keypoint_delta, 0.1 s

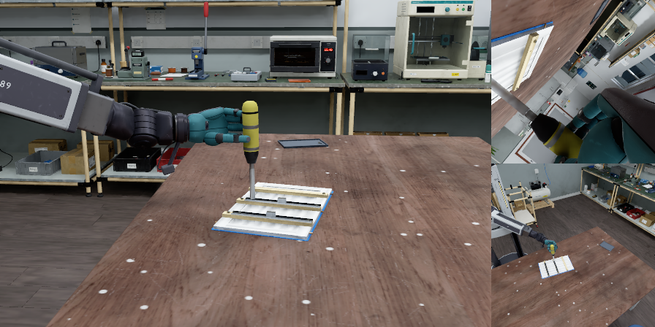R 8 247 1142, 90 1 -43, 43 3 90, 28, tips 15 22 122, 21 65 123, 4 65 123, -12 65 120, -28 62 108. Base. Camera 1165, 0 26 97, 100 0 0

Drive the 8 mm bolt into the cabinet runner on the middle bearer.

R500502500506500514493499487t500526491i500487497m500493497r501496499l500500500 B500500500
